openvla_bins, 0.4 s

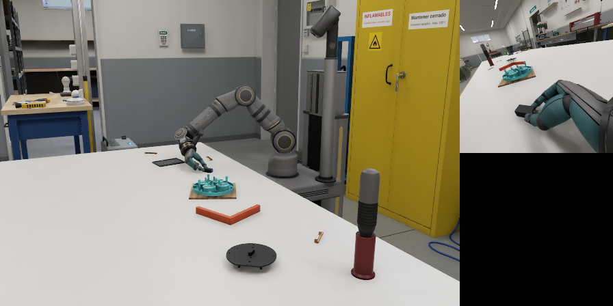R -101 61 1619, 75 60 -28, -49 22 -84, 5, tips 13 26 104, 13 50 105, 5 38 53. Base. Camera 448, -1 -97 -23

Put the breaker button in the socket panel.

127 93 120 128 128 128 0 128 128 128 128 128 128 128 128 128 128 128 128
